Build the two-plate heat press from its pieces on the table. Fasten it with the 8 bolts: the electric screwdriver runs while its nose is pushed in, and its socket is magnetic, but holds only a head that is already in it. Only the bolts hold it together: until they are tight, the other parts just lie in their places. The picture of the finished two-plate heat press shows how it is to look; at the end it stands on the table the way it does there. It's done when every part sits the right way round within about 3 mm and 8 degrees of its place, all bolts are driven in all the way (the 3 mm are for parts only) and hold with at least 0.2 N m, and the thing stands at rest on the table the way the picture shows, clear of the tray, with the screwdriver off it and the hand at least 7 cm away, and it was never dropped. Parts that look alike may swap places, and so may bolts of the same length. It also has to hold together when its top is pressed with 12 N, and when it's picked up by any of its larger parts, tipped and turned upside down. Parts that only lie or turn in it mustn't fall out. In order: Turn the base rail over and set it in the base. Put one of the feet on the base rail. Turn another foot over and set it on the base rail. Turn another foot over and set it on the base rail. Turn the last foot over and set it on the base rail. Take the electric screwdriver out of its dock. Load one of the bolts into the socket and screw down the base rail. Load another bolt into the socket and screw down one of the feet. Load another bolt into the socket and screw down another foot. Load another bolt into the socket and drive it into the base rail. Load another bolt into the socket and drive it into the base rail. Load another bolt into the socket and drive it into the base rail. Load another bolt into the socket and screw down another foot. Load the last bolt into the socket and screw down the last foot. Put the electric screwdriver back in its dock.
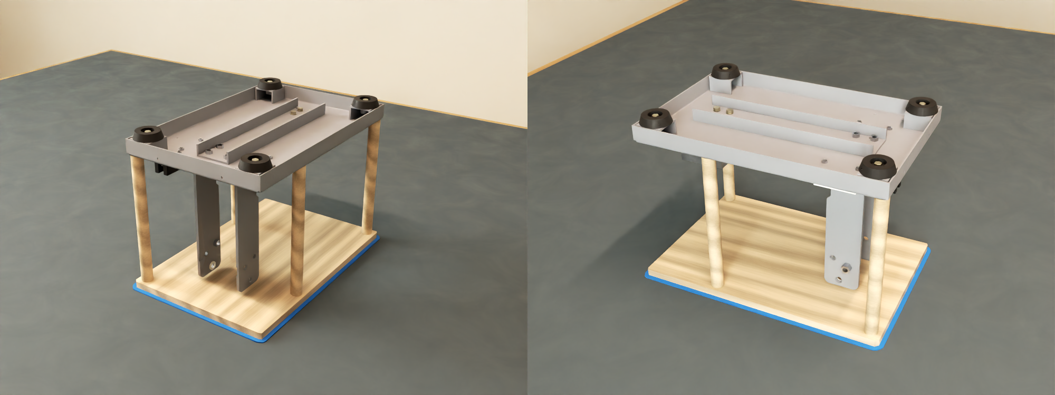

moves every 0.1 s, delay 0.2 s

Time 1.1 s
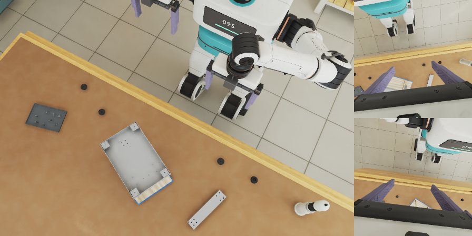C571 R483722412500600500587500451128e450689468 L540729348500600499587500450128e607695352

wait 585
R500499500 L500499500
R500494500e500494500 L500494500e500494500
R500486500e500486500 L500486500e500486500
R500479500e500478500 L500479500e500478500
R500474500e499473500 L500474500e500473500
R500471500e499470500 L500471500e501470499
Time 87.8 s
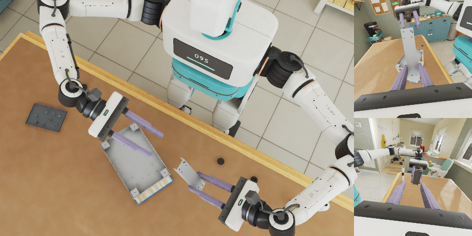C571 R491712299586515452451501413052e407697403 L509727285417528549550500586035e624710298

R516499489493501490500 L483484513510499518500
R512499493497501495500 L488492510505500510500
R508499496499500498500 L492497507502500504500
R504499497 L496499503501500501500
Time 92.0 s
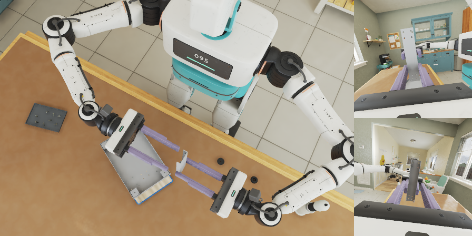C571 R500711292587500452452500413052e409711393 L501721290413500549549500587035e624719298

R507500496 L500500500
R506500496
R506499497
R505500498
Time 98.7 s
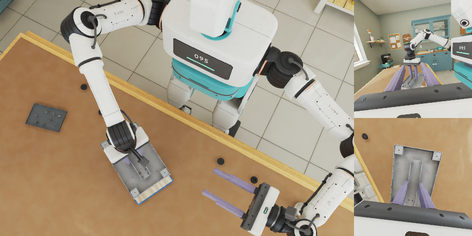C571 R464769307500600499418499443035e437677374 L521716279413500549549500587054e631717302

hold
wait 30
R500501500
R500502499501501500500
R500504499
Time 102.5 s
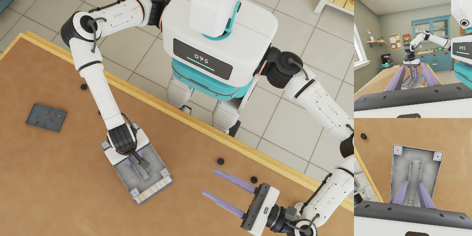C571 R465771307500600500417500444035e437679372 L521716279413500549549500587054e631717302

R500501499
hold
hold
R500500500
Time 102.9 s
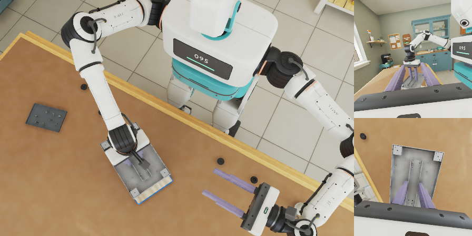C571 R464772306500600500417500444035e437679372 L521716279413500549549500587054e631717302

R500501501
R499501501
R498500501
R499500500
R499501500
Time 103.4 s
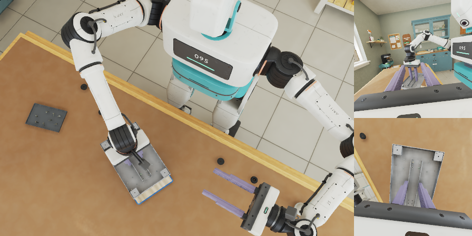C571 R464772307500600500417500444035e436679372 L521716279413500549549500587054e631717302

hold
hold
hold
hold
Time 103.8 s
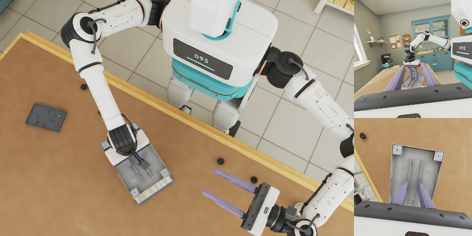C571 R464772307501600500417501444035e436679372 L521716279413500549549500587054e631717302

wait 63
L500499500
L499496500
L501492500
L505489502
L512492504500500500488
L519501508500500499500
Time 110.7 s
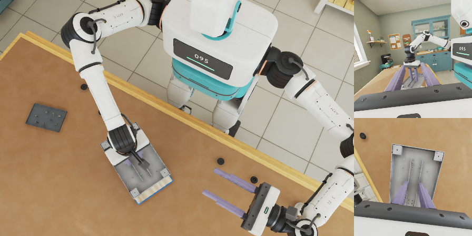C571 R464772307501600500417501444035e436679372 L522713279413500549549500587054e631716303

L524513510499499498500
L527526512497498495500
L528537512495497490500
L528544511492495484500
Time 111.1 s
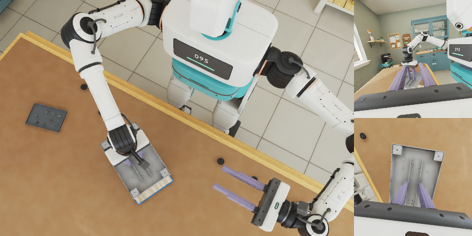C571 R464772307501600500417501444035e436679372 L530717283412503548548500588042e639717310

L527548509490494479500
L527549507490493477500
L527549506491492477500
L527547505491492477500
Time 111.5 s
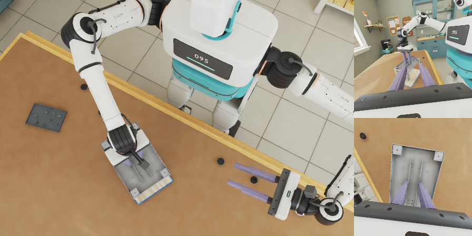C571 R464772307501600500417501444035e436679372 L542736287413530539540500591042e649718322

L527546505492493477500
L528548506493492476500
L528550506494492474500e507502516
L528552506494492473500
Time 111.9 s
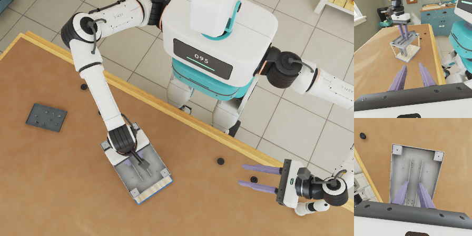C571 R464773307501600500417501444035e436679372 L554757289425562523529500596042e655718333

L527552505494491471500
L526551505495490469500
L524549503496490468500
L520545501497490469500
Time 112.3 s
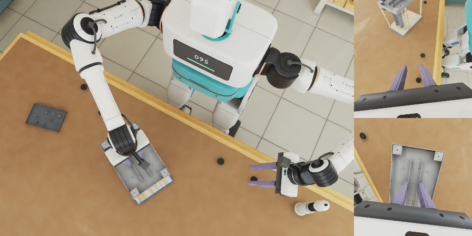C571 R464773307500600500417500444035e436680372 L567780292455589508515499599042e656718334

L515539500498491474500e478505461
L510531500499494482500
L506522501499497489500
L503514501
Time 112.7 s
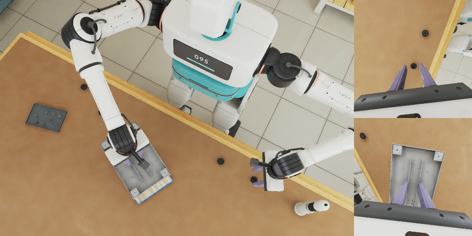C571 R464772307501600500417501444035e436679372 L575799293494600501501499600042e647720319

L501507501
L500503500
hold
hold
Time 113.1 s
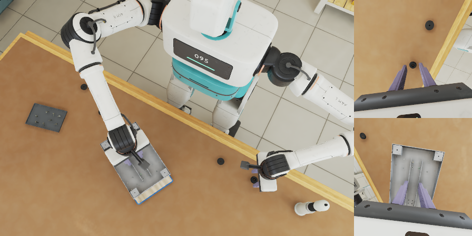C571 R464773307501600500417501444035e436679372 L576804293500600500500500600042e646721317

hold
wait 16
L500503500
L501507501
L501509500
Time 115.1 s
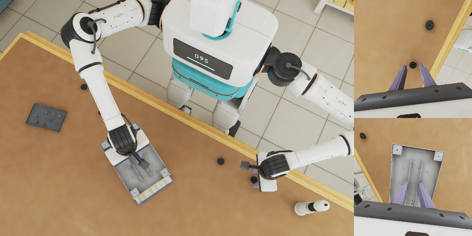C571 R464773307501600500417501444035e436679372 L576805293500600500500500600042e646721317

L501509499
L500508500
L500506501
L500504500
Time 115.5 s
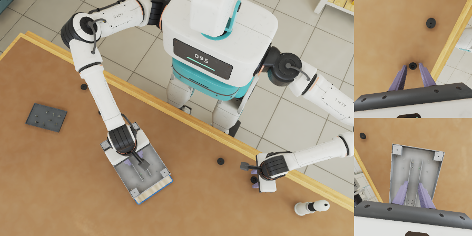C571 R464773307501600500417501444035e436679372 L576808293500600500500500600042e645722317

hold
hold
L500500500500499499497
hold
L499500500500500500500
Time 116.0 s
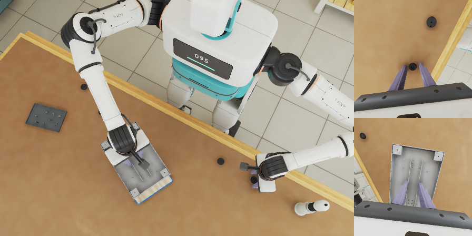C571 R464772307501600500417501444035e436679372 L577809293500600500499500600042e645722317

hold
L500500500500500500497
hold
L500500500500500500497
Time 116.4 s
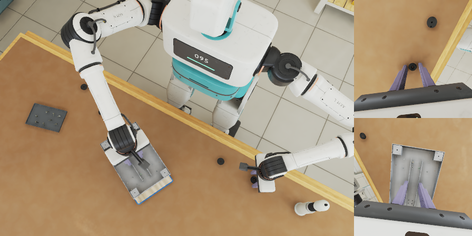C571 R464773307501600500417501444035e436679372 L576809293500600500499500600037e645722317

hold
L500500500500500500497
hold
L500500500500500500497
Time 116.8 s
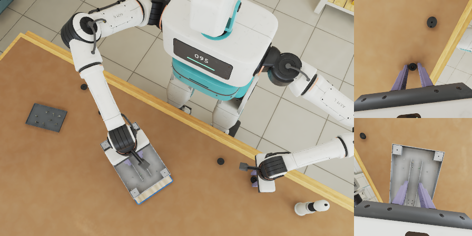C571 R464773307501600500417501444035e436679372 L576809293500600500499500600031e645722317

hold
L500500500500500500497
hold
hold
hold
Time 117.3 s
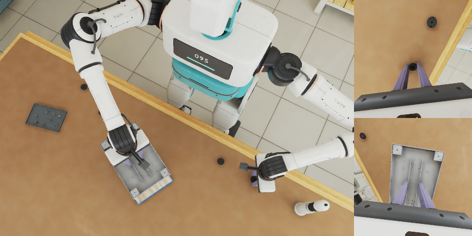C571 R464773307500600500417501444035e436679372 L576809293500600500499500600028e645722317

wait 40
R499500500500500501514
R499500500500500501513 L500498500
L499494499
L498486499500501502500
L496477500500503504500
L491469502500504507500
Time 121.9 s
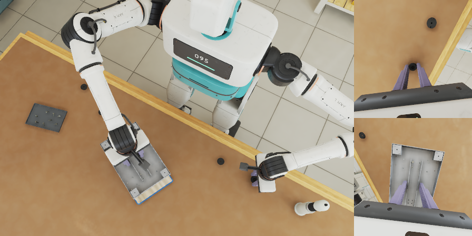C571 R464773307500600500417500444049e436679372 L576806293499600500500500600028e646721317

L485464503501506509500
L480460504501507511500
L475457504501507512500
R501498500 L471456504502507511500
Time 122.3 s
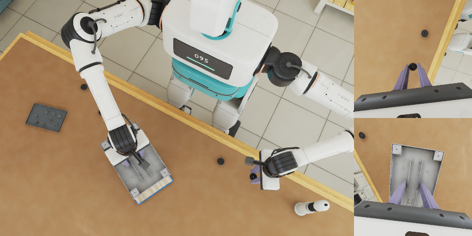C571 R464773307500600500417500444048e437679372 L570791294486599501508500600028e649718322

R501494499 L468456505502506510500
R502489498497499498500 L467456505502506510500
R505484498493498495494 L467457505502506510500
R511481497487495490500 L466456506502506510500
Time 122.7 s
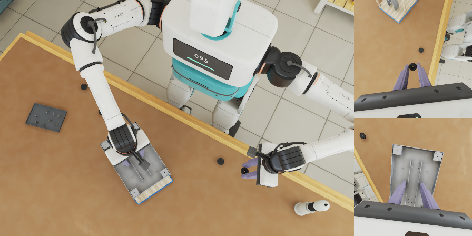C571 R465770306501600499418500443048e436678373 L556771296471596505518500598028e646717318

R520478496481493485500 L464455506503506510500e482493480
R532475496475491479504 L463454506503506510500
R546472496470488472500 L464455506503506510500
R554473498469487468500 L465457506503506510500
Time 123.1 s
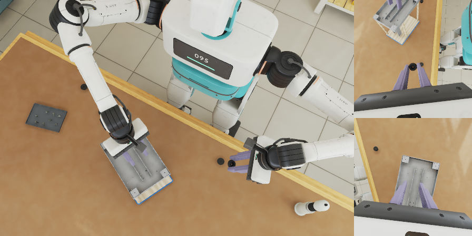C571 R476759305529590468425500434042e423677387 L539749299457589513528500596028e638715309

R557474501469487467500 L465459504503506510500e477490482
R550478503473488469500 L468464504503505510500
R537484503479491474500e482564510 L473469505504505509500
R528490502484493477500e490565505 L477473506504505509500e485497491
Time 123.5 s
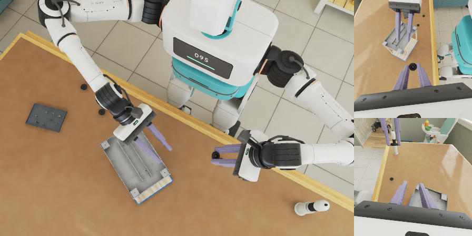C571 R498748306569549447439500421042e407699400 L525732301446582521536500593028e628711301

R525491502485493479500e496572502 L478473506504506510500
R520491502486493479500e502576503 L479474506504507511500e489498494
R516492502488493480500 L480476505505507511500
R510493501491495485500 L486483503504505509500
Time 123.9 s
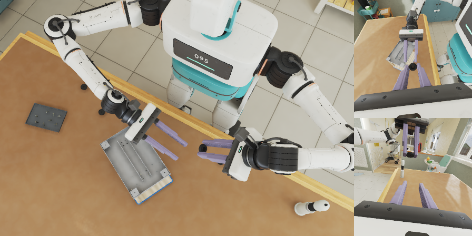C571 R508743307584514448447500415042e405727402 L515720304438571532545500589028e622711297

R505498500494497490500 L492492502503504507500
L497496501502502504500
hold
hold
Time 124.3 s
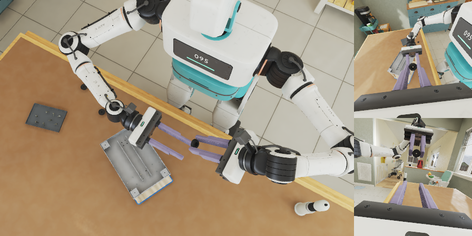C571 R510742307587500451451499413042e409744403 L512717305434565538549500587028e620711296

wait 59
R499499501 L500499500
R497499502 L500495500
R492500504 L498491500
R487500507 L494489499
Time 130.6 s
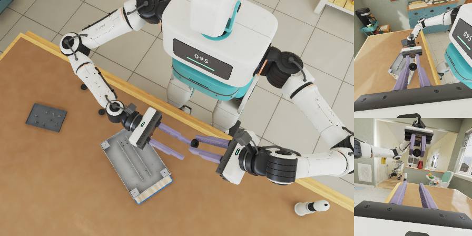C571 R510742307587500451451500413042e409744403 L512716305434565538549500587028e620711296

R479498512 L488494497499497497500
R469496516 L482506493497492493500
R463493519 L477522491495486489500
R462491521 L476537490493480483500
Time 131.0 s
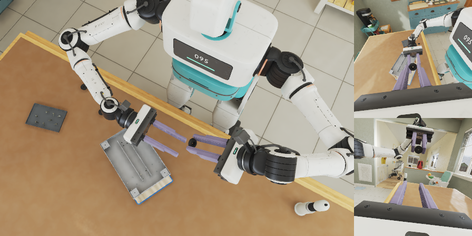C571 R502741311587500450450500413042e407743412 L508713304434567535546499589028e614708294

R461489522e494485533 L478547489493474478500
R457487523 L481553488494470474500
R459488521 L486555490496469473500
R468491518 L490553493499469472500
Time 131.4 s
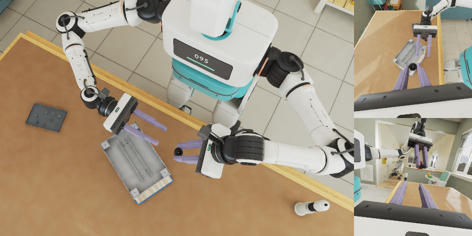C571 R485737320587500450450500413042e404737427 L499731299449586509515499599028e600700291

R478493513 L494549496502470474500e441487502
R486495509 L497545498503474477500
R493498505 L500538499503480483500
R498500502 L500530500503487489500
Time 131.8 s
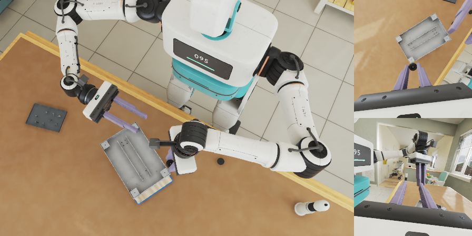C571 R472733327587500450450500413042e404733435 L495753296488599495471502596028e575695291

L500520500502493495500
L500512500
L500505500
L501502500500500500500
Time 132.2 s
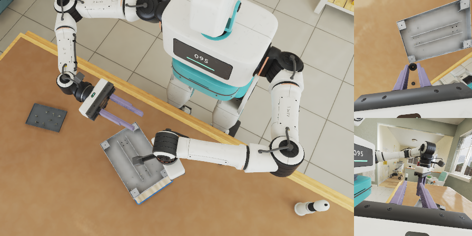C571 R471733328587500451451500413042e404733436 L495765296503600498455503589028e568698291

R500500500
L500500501
hold
hold
